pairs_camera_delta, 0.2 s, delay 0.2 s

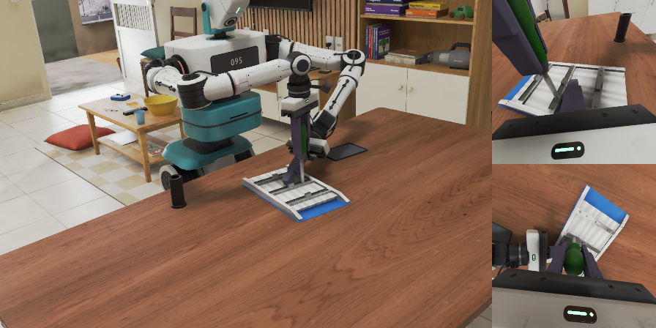R 166 -44 1601, 8 92 38, -61 35 -71, 35. L 127 50 1650, -51 73 -45, -79 -18 59, 0. Base. Camera 722, -7 -92 -39

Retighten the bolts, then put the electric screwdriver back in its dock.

R: position x=+1 y=+6 z=+1 grip=-35 | L: position x=+1 y=+3 z=+2 rotation rx=+0.5 ry=+0.0 rz=-0.2 | base forward=+0 left=+0 turn_left=+0.0
